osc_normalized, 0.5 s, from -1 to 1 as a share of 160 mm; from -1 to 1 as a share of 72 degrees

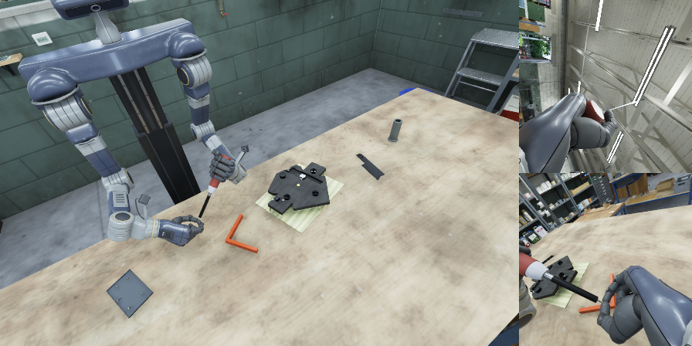R 424 -5 153, -38 76 -53, 92 36 -15, 0, tips 18 39 106, 19 51 107, 7 45 62, -10 43 56, -22 42 51. L 374 102 356, -13 -61 78, -96 -12 -26, 0, tips 36 -63 102, 20 -35 72, 5 -34 71, -9 -31 65, -22 -30 63. Base. Camera 1007 -14 829, -67 30 -68, 51 85 -12

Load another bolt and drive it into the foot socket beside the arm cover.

[0.002, -0.010, -0.016, 0.000, 0.000, 0.000, 1.00, -0.006, -0.050, 0.020, -0.007, 0.041, 0.017, 0.000, 0.000, 0.000, 0.000, 0.000, 0.000, 0.000, 0.000, 0.000, -0.010, 0.012, 0.016, 0.000, 0.000, 0.000, 0.99, 0.000, 0.000, 0.000, 0.000, 0.000, 0.000, 0.000, 0.000, 0.000, 0.000, 0.000, 0.000, -0.003, 0.000, -0.006, 0.000, 0.000, 0.000]
